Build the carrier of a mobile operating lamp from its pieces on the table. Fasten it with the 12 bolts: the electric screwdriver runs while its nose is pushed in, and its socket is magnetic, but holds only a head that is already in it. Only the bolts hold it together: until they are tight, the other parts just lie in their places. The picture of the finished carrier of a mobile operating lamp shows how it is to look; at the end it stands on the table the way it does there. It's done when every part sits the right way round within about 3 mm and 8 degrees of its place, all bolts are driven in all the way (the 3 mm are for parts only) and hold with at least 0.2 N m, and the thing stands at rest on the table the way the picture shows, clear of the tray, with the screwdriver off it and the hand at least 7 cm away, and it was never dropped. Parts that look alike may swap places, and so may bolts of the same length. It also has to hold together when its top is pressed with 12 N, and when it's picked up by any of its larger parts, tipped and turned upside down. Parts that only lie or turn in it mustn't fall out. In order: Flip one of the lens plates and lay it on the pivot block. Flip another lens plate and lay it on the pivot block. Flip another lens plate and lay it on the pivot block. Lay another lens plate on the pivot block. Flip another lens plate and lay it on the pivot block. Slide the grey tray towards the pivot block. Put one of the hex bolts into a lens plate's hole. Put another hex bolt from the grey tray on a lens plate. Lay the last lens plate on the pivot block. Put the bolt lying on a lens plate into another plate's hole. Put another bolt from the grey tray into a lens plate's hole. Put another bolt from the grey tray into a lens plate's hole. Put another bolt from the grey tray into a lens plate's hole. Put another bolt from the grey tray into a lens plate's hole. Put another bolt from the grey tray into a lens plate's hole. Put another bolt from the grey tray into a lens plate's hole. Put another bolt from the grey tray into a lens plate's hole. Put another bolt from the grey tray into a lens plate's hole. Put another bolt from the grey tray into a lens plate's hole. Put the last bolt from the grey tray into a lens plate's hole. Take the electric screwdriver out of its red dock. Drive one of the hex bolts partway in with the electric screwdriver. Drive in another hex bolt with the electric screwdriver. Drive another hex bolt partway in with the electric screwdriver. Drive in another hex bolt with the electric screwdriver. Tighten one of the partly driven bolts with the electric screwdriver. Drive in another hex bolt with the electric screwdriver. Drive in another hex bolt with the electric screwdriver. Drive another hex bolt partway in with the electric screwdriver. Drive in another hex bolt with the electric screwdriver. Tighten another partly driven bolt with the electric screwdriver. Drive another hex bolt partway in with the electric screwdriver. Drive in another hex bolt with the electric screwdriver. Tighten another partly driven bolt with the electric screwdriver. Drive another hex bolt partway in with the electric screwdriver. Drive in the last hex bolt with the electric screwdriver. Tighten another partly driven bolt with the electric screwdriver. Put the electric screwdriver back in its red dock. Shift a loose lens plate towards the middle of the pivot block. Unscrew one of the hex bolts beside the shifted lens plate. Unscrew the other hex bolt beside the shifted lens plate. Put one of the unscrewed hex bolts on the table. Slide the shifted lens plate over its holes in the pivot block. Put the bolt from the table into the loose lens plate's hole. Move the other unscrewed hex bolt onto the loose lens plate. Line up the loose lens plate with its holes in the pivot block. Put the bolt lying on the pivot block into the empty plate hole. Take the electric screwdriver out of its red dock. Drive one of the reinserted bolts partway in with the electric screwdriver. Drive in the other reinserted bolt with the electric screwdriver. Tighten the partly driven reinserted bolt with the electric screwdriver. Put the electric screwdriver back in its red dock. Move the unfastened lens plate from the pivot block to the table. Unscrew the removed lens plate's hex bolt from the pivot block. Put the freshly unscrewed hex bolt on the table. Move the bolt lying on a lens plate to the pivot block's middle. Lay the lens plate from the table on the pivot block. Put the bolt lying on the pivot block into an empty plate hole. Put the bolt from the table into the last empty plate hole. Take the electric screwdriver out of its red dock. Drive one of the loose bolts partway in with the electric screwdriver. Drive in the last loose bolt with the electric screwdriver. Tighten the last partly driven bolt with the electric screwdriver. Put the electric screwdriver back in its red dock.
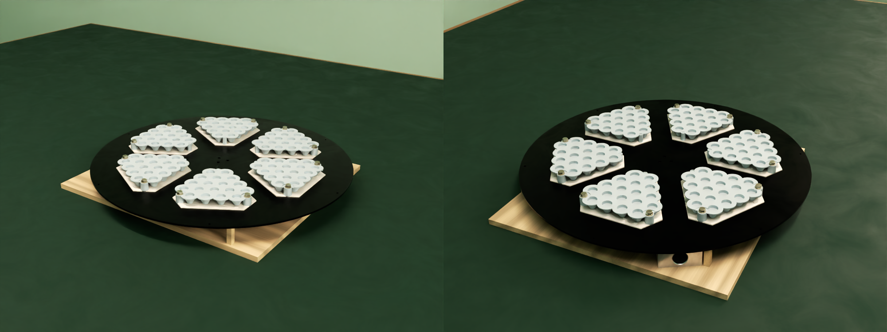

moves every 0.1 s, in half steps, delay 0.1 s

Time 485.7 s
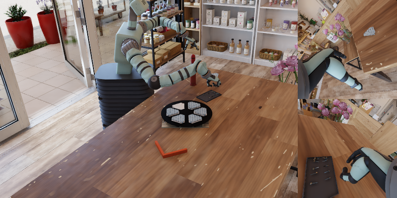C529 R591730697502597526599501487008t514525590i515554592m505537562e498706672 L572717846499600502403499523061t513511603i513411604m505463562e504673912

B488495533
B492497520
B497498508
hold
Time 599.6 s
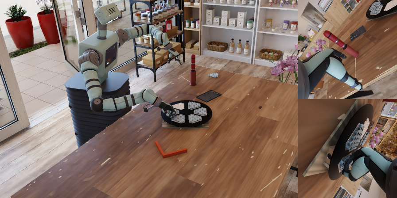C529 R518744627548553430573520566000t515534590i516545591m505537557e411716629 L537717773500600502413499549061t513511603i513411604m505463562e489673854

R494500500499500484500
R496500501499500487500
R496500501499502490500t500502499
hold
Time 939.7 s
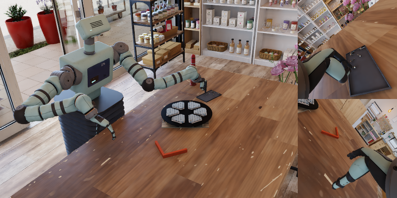C529 R431717557502600500589498454081t513489603i518587605m503589605e336683560 L579745707516598487440499420000t517464579i513449607m505463562e486710674

Lt496545525i500462497
Lt498535510
Lt499520500
Lt499508498
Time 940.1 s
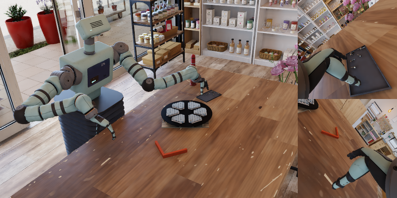C529 R431717557502600500589498454081t513489603i518587605m503589605e336683560 L579745707516598487440499420056t513507604i513414605m505463562e486710674

hold
Lt500502499
Lt501500500i500501500
L500494503500504500500t500494501i500506500
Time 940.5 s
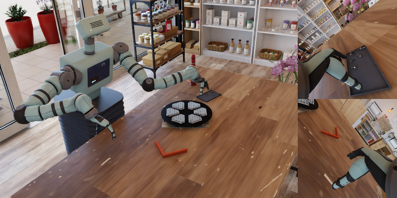C529 R431717557502600500589498454081t513489603i518587605m503589605e336683560 L579745707516598487440499420059t513510603i513413605m505463562e486710674

L500490506500508500500t500491499i500511493
L501486507499516499500t500487495i500511491e503510509
L500480508499526499500t500487488i500511487
L500478508497532500500t500489488i500510491
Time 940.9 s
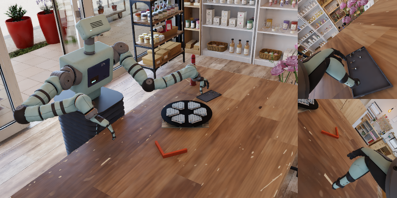C529 R431717557502600500589498454081t513489603i518587605m503589605e336683560 L579742708515598485430499428038t513496599i513428597m505463563e486711675

L501480510497534500500t500489491i500510495
L503488511497534500500t501490496i501509499
L503496511497534500500t501490498i502511500
L506502511497534500500t501489499i501508500
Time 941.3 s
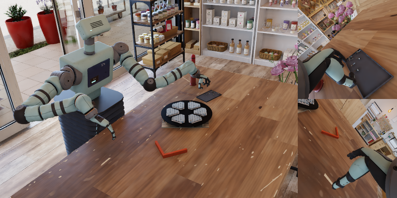C529 R431717557502600500589498454081t513489603i518587605m503589605e336683560 L580740710510597480414498449020t514484591i514440592m505463563e488712678

L506506509496534501500
L506510509496534501500i500504500
L504516510497534500500t500499501i500502500
L503522509497534500500t500501499i502508497m500500499
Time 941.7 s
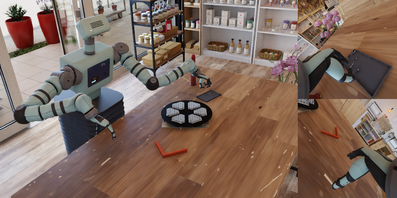C529 R431717557502600500589498454081t513489603i518587605m503589605e336683560 L582743711503597476404497474008t514476590i515446592m505463562e492713684

L503522506496532501500t501491495i503514492m500500497
L501518504496526501500t502483491i504519488
L499512504497518500500t502485493i502511493m500500497
L499504504499510499500t500505503i498488506m500500502
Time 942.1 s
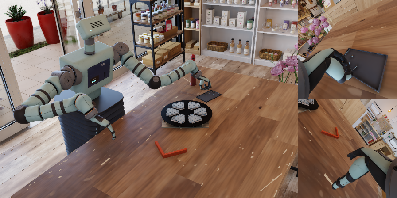C529 R431717557502600500589498454081t513489603i518587605m503589605e336683560 L583747712497597475400495494000t515468586i517459585m505463560e495714689

hold
L499498501
Lt499503502i499496502
hold
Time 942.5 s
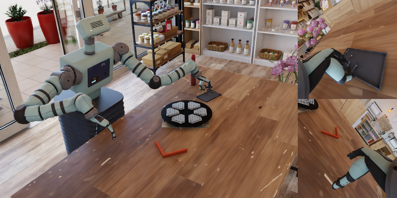C529 R431717557502600499589498454081t513489603i518587605m503589605e336683560 L583748712497597474400496495006t514474590i515447591m505463562e495714689

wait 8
L499498501
L499500499
L499502496
L500504494501498501500
L501504496
